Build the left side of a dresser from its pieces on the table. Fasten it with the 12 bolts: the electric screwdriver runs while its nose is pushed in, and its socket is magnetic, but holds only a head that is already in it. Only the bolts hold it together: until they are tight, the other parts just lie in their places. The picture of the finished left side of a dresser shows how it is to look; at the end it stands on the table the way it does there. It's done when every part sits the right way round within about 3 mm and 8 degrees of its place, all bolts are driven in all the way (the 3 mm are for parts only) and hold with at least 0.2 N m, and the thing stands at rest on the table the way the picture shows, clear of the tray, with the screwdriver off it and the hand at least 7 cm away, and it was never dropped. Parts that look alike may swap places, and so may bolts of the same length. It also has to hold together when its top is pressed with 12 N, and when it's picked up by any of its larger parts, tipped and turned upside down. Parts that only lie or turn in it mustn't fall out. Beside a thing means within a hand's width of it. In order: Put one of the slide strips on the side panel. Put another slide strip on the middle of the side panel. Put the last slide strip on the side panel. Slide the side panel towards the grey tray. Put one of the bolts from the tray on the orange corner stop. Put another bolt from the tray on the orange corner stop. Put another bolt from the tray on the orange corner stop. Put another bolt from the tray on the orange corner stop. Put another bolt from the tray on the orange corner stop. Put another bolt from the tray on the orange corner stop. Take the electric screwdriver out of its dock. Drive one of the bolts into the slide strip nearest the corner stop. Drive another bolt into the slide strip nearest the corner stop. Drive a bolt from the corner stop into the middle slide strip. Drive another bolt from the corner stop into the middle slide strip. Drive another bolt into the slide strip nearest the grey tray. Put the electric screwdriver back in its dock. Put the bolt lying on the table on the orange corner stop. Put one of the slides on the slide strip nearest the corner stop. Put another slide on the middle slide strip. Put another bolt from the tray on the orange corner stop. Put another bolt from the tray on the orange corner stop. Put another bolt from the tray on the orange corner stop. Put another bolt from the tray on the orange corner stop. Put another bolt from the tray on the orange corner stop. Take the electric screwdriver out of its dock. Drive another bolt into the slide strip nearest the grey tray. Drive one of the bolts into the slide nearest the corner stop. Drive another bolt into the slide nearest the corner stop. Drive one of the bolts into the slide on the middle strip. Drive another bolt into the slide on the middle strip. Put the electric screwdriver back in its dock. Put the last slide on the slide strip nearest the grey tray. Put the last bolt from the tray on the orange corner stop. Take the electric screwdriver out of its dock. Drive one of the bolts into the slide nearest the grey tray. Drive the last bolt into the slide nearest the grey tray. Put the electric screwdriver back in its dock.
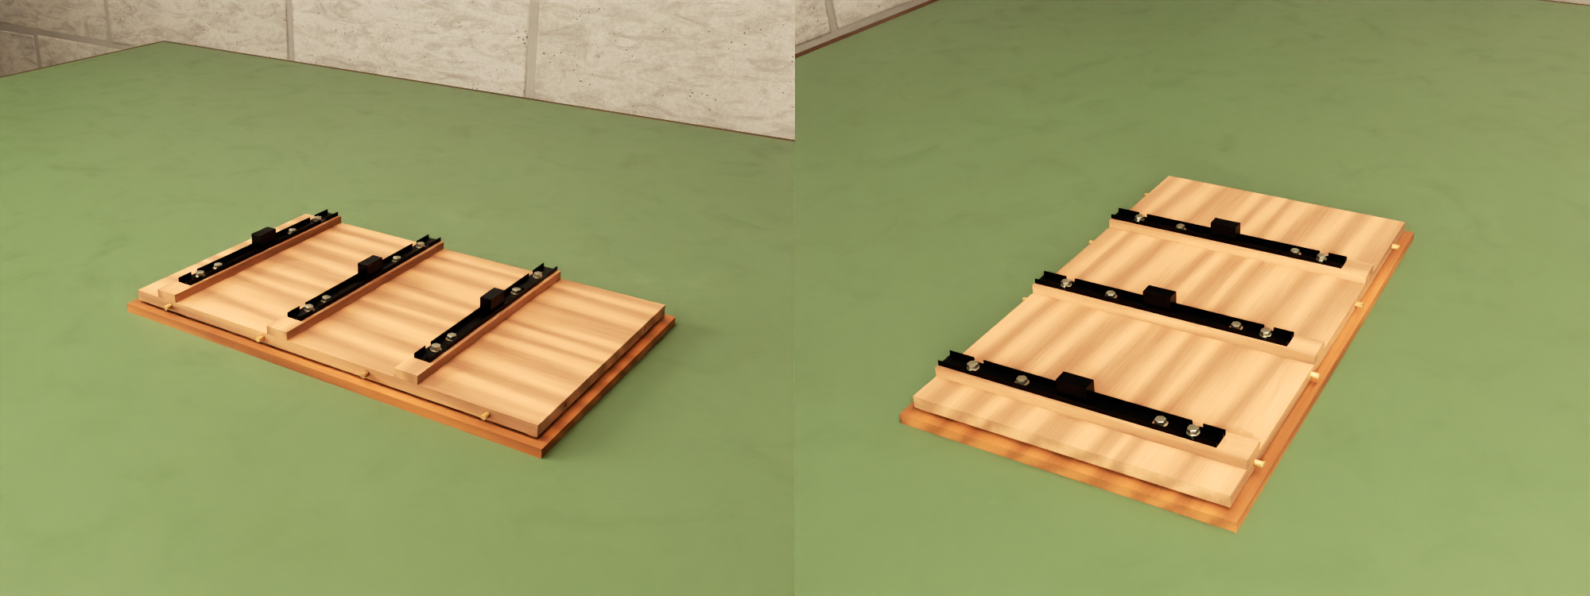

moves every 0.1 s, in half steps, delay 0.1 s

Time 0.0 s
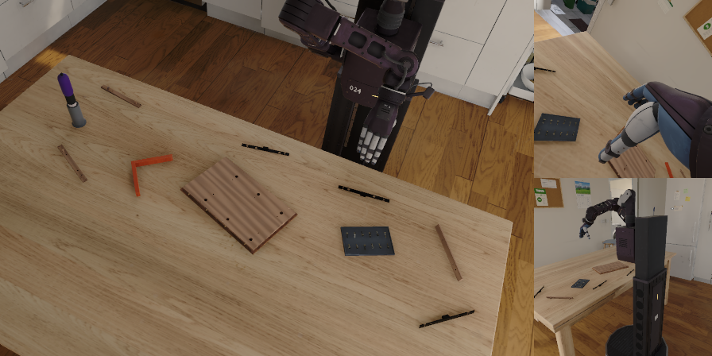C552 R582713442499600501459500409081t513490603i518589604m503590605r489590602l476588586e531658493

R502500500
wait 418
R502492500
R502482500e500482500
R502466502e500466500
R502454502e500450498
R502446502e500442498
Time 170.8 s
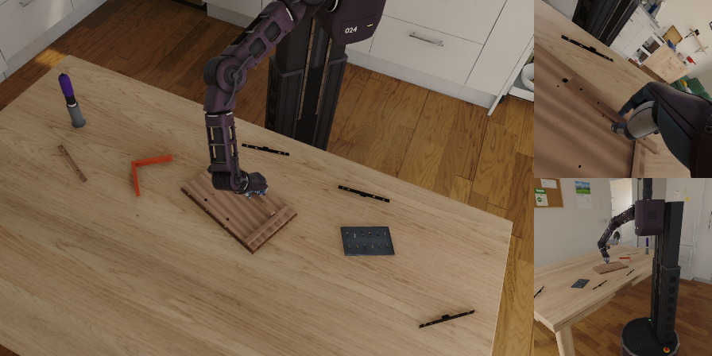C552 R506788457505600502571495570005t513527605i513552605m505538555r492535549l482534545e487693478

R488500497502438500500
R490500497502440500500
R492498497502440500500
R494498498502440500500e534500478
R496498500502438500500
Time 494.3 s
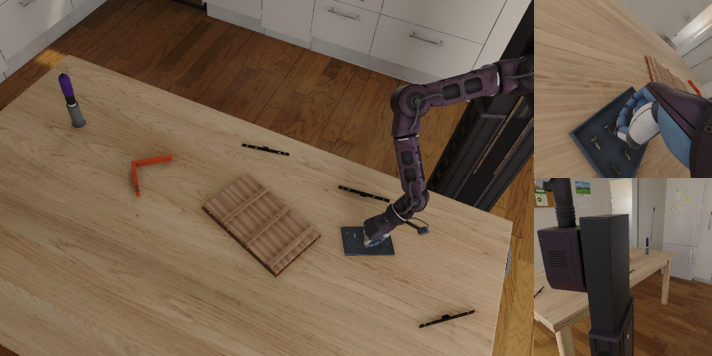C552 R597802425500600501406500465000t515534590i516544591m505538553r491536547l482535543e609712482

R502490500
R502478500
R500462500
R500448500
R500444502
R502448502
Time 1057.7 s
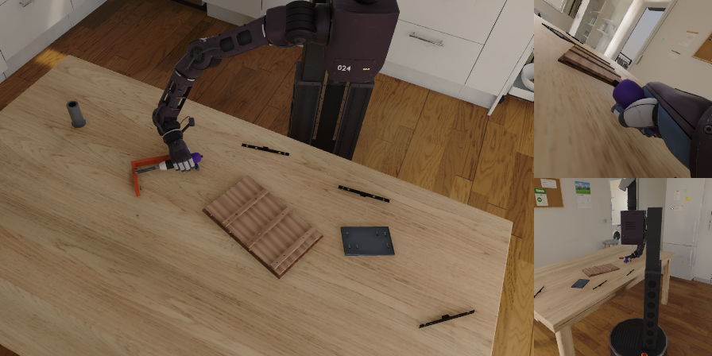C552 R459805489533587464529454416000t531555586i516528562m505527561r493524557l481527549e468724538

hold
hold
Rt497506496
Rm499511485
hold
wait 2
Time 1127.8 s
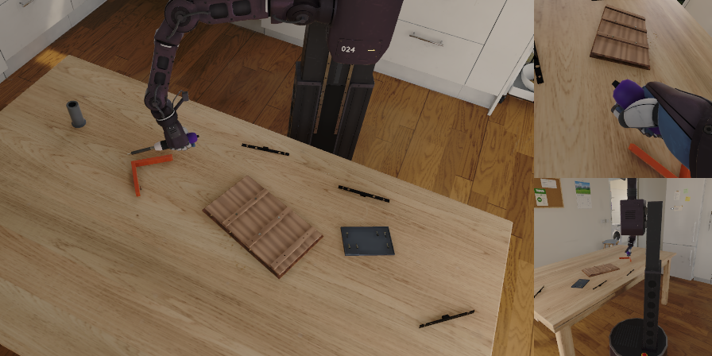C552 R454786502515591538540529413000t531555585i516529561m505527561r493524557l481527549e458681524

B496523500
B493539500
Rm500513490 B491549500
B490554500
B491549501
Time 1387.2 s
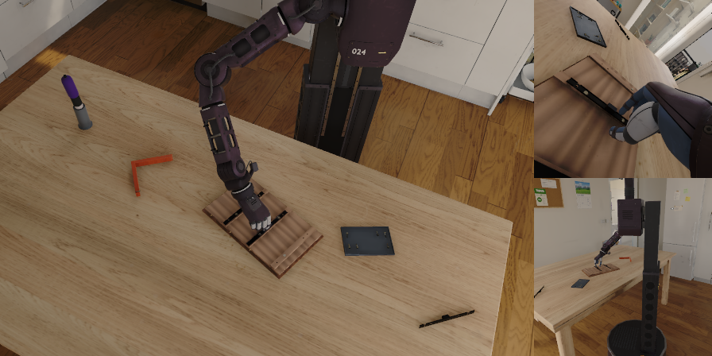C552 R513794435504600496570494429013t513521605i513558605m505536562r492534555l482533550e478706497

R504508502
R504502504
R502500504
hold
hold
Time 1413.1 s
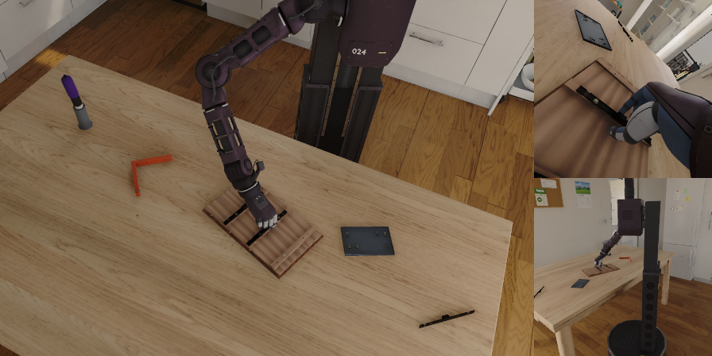C552 R518796438504600496570494429013t513521605i513558605m505536562r492534555l482533550e479706496

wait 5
R504496500
R506490498
R506480498
R504470498
R502466498
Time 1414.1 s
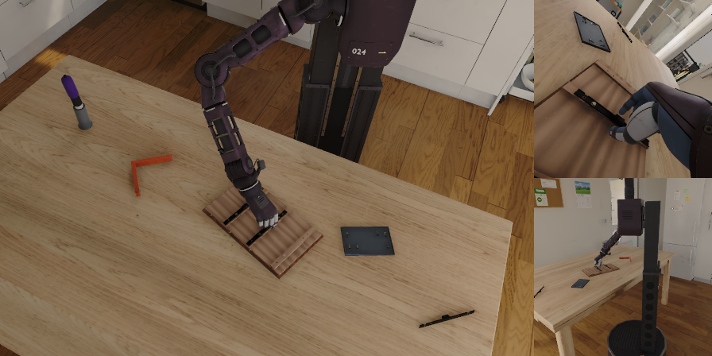C552 R519794438504600496570494429013t513521605i513558605m505536562r492534555l482533550e478705495

R504468498
R504476500
hold
hold
hold
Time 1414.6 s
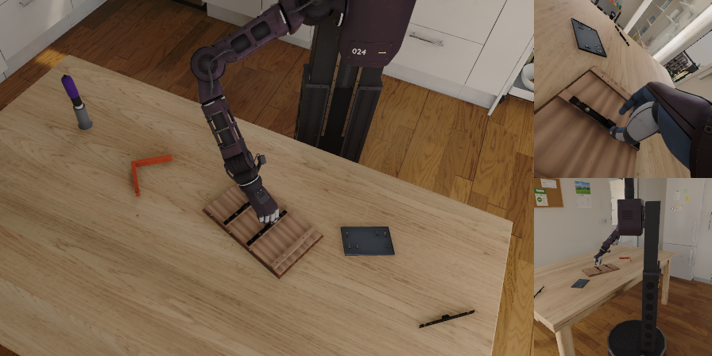C552 R519788437504600496570494429013t513521605i513558605m505536562r492534555l482533550e476699494

hold
hold
hold
hold
hold
hold
hold
R502498500
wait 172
B500501500
B501506500
B502515500
B503524500
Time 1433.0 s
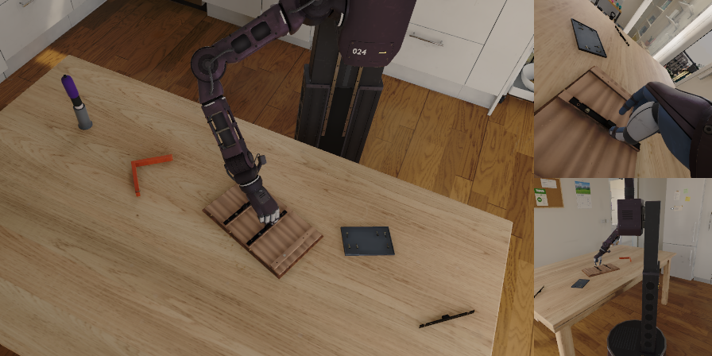C552 R519788437504600496570494429013t513521605i513558605m505536562r492534555l482533550e477699494

B503533500
B504542500
B505549500
B506555500
B507560499
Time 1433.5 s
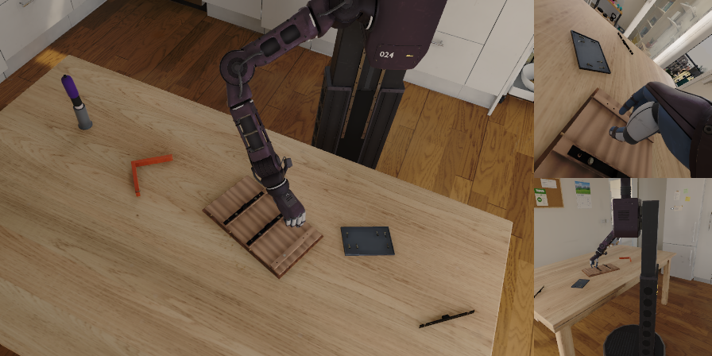C552 R540788435504600496570494429013t513521605i513558605m505536562r492534555l482533550e495699491

B508566499
B508569500
B508571500
B508573500
B508573500
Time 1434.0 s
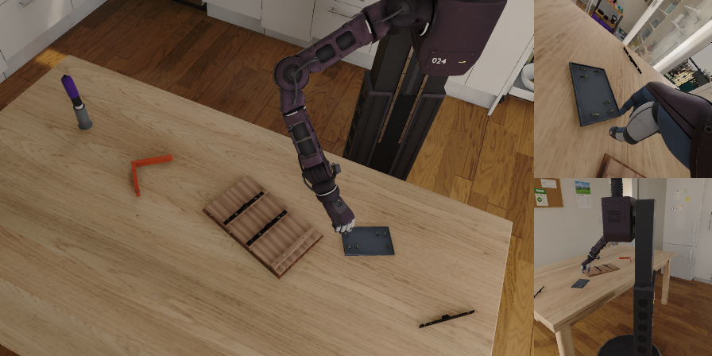C552 R575788431504600496570494429013t513521605i513558605m505536562r492534555l482533550e529699488

B508572500
B508569499
B507566499
B507563500
B506557500
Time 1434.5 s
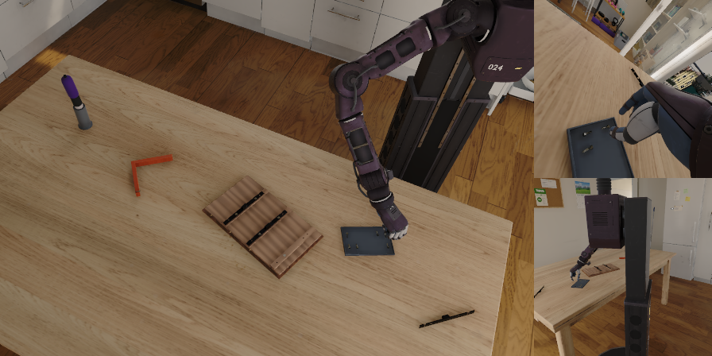C552 R611788427504600496570494429013t513521605i513558605m505536562r492534555l482533550e565699484

B505551500
B504543500
B504535500
B503527500
B502518500
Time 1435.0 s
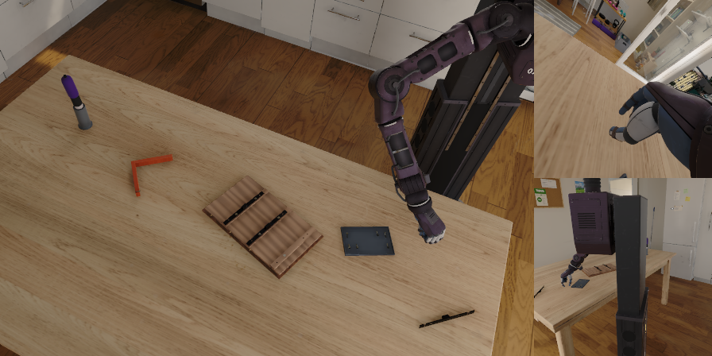C552 R635788425504600496570494429013t513521605i513558605m505536562r492534555l482533550e591699482

B501509500
B504507500
B510514500
B515522500
B514522500
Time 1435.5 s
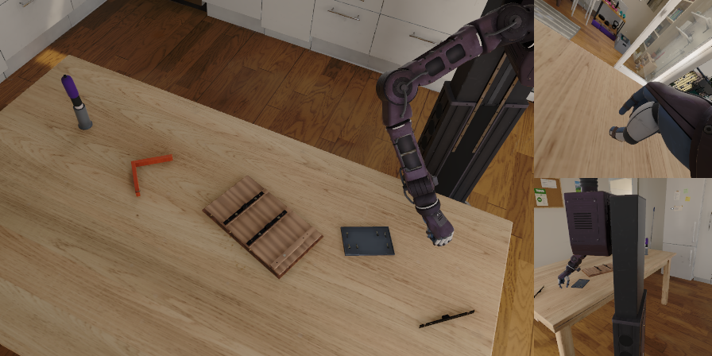C552 R640788423505600495570493429013t513521605i513558605m505536562r492534555l482533550e598699480

B508512500
hold
hold
hold
hold
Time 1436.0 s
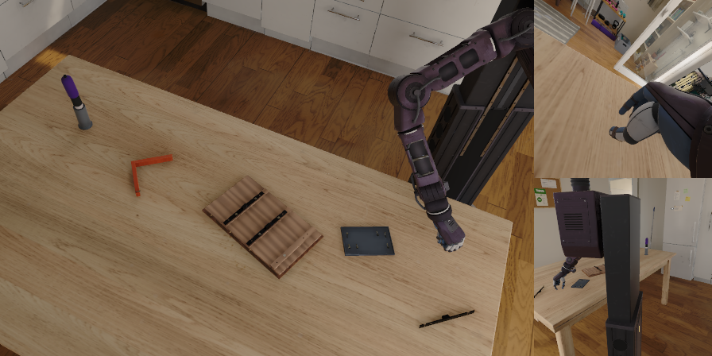C552 R645788420504600496570494429013t513521605i513558605m505536562r492534555l482533550e603699476

hold
hold
hold
hold
hold
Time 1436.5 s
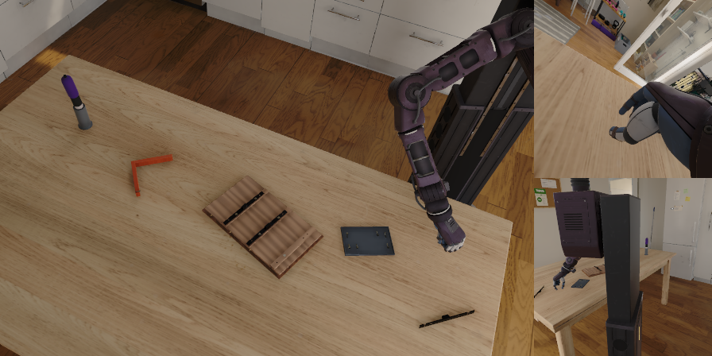C552 R646788419504600496570494429013t513521605i513558605m505536562r492534555l482533550e603699476

hold
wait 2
Rt500499500i500502501
Rt500492502i499510502
Rt500480501i499521501
Rt500473499i500524499
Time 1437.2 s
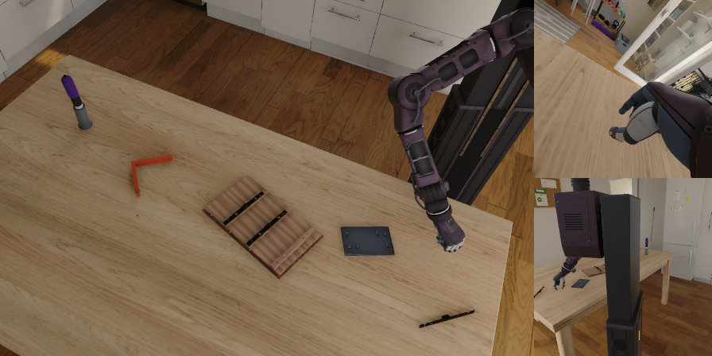C552 R646788419504600496570494429016t513519605i513561606m505536562r492534555l482533550e603699476

Rt500476497i500522497
hold
hold
hold
hold
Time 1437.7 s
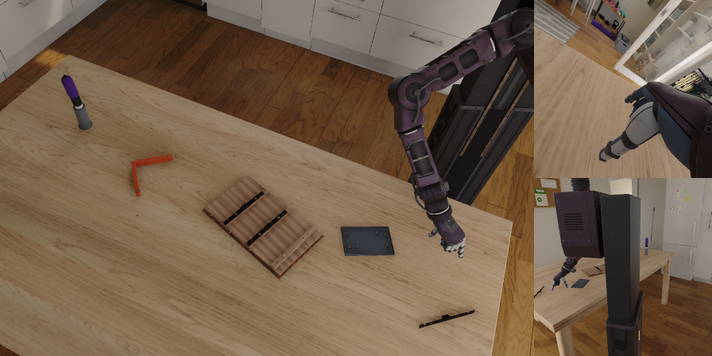C552 R646788419504600496570494429059t512490603i512587604m505536562r492534555l482533550e603699476

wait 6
R498500502504504500500t500507500i500493500
R487500507512512499500t500513497i500488494
R473500510520522498500t500516490
R461500513530530498500t500514487i500488487
R455502515536538499500t501510490i501490491
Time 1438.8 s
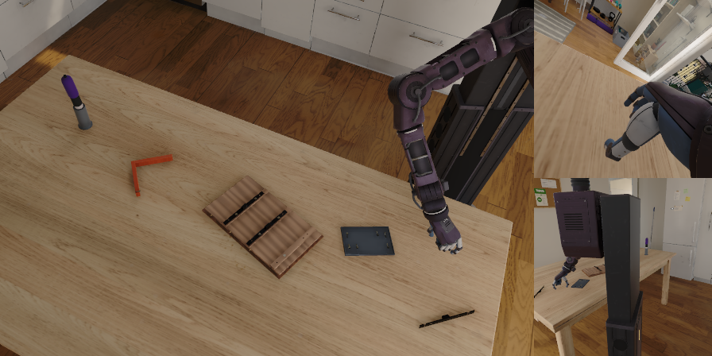C552 R642789421505600504563500422038t513505598i512575599m505536562r492534555l482533550e603697475

R451502516540546501500t501511495i501489494
R450502518538548503500t501510498i501491498
R448502520538552505500t501513499i501488499
R450502520535552509500i502488500
R452502520531554512500i501490500e501478486
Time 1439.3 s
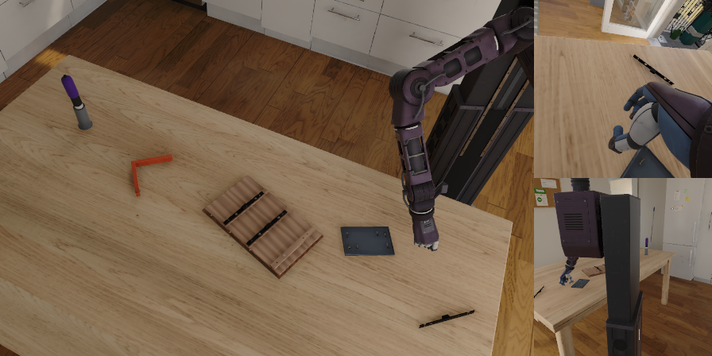C552 R631789425511595530533525409017t514519591i514560592m505536562r492534555l482533550e602691472

R454500519527554516500i500495500
R454502519523556518500t500504500i500497500
R456504521520558522500t500497500i501497499
R456502521514558523500t500503498i501491496m500500499r500500499l501500499
R460500521508558525500t501510494i503486492m500500497r500500498l501500498
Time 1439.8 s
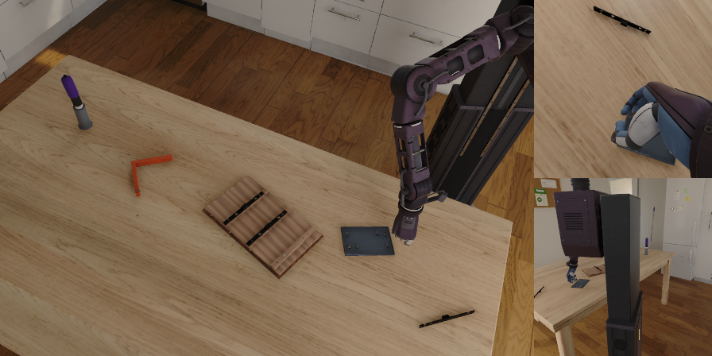C552 R619790431518588545481547414005t514525590i515550591m505536562r492534555l482533550e602687471

R460498521500558526500t502514493i503486492
R462500523494558530500t501510495i501493496m500500497r500500498l501500498
R462500521488556529500t499498503i498509505m500500502r500500502l500500502
R464500519480552529500m500500502r500500502l500500502
R466500520474550526500i498508504m500501504
